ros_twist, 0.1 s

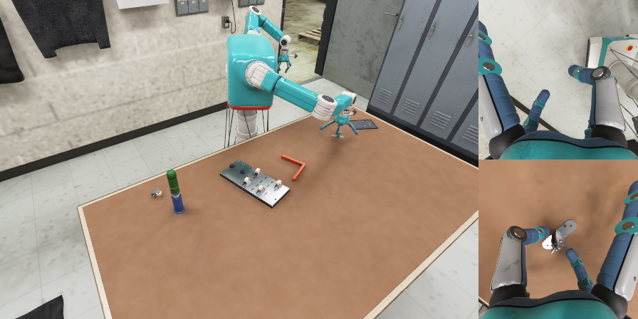R 500 -259 25, 0 -1 -100, -34 -94 1, 37, tips 0 -25 123, 96 0 109, 0 26 123, -96 0 109. L 316 498 91, 2 0 -100, 65 -76 1, 42, tips 0 28 124, 96 0 108, 0 -28 123, -92 0 112. Base. Camera -143 -1484 895, 5 76 -65, 100 -6 0

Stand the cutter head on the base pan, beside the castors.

right_twist: {linear: {x: -0.005, y: -0.001, z: -0.002}, angular: {x: 0.00, y: 0.00, z: 0.00}}
right_gripper: {position: 0.034}
right_thumb: {thumb_x: 0.000, thumb_y: 0.021, thumb_z: 0.000}
right_index: {index_x: 0.000, index_y: 0.000, index_z: 0.000}
right_middle: {middle_x: 0.000, middle_y: -0.028, middle_z: -0.001}
right_ring: {ring_x: 0.000, ring_y: 0.000, ring_z: 0.000}
left_twist: {linear: {x: 0.000, y: 0.000, z: 0.000}, angular: {x: 0.00, y: 0.00, z: 0.00}}
left_gripper: {position: 0.042}
left_thumb: {thumb_x: 0.000, thumb_y: 0.000, thumb_z: 0.000}
left_index: {index_x: 0.000, index_y: 0.000, index_z: 0.000}
left_middle: {middle_x: 0.000, middle_y: 0.000, middle_z: 0.000}
left_ring: {ring_x: 0.000, ring_y: 0.000, ring_z: 0.000}
cmd_vel: {linear: {x: 0.000, y: 0.000}, angular: {z: 0.00}}
